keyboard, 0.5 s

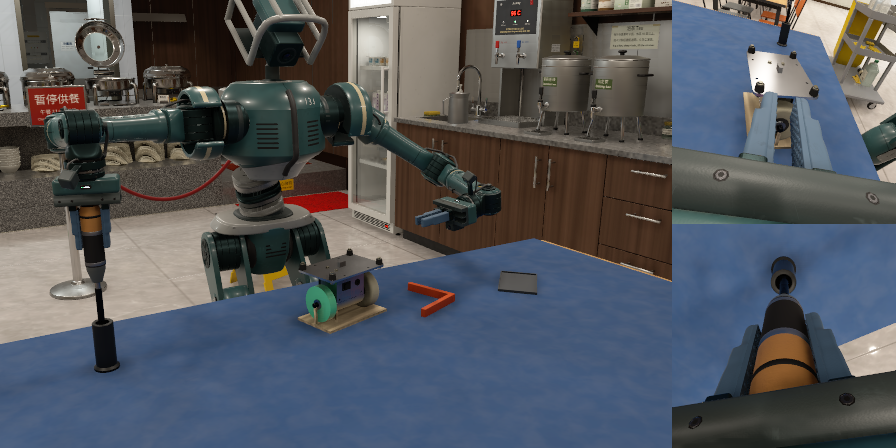R -448 335 1142, 0 100 0, -97 0 -26, 36. L 207 394 1503, -86 12 -49, -50 0 87, 13. Base. Camera 590, 0 26 97, 100 1 0

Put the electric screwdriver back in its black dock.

R> f58 w2 x7
